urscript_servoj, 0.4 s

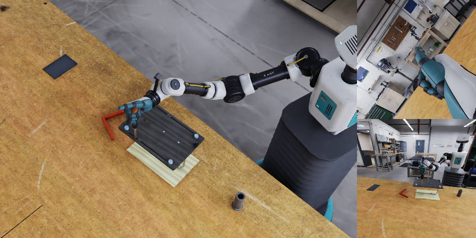R joints 60 23 61 75 -40 40, 780 -311 364, 52 85 7, 85 -53 3, 0, tips 55 100 78, 22 31 65, 5 29 63, -11 30 66, -28 38 71. Torso joints 287. Base. Camera 1193 520 1703, -35 -47 -81, -84 54 5
servoj([1.0487, 0.4073, 1.0606, 1.3057, -0.7005, 0.7004])
rq_move(255)
set_thumb([0.055, 0.100, 0.078])
set_index([0.022, 0.031, 0.065])
set_middle([0.005, 0.029, 0.063])
set_ring([-0.011, 0.030, 0.066])
set_little([-0.028, 0.038, 0.071])
set_torso([0.287])
set_base([0.000, 0.000, 0.0000])

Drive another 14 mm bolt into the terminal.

servoj([1.0486, 0.4048, 1.0402, 1.3212, -0.6973, 0.6767])
set_thumb([0.054, 0.100, 0.078])
set_index([0.022, 0.035, 0.062])
set_middle([0.005, 0.033, 0.058])
set_ring([-0.011, 0.032, 0.061])
set_little([-0.028, 0.038, 0.069])
